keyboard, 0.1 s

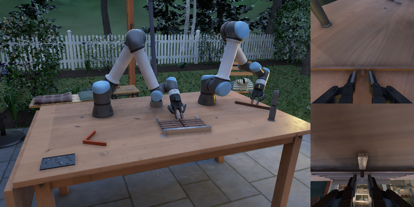R 161 572 1436, 15 65 -74, 98 0 20, 26. L 793 577 1746, -38 77 -52, -81 -1 58, 26. Camera 612, 0 32 95, 100 -1 0

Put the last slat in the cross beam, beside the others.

R> a1 r4 w1 L> a1 f1
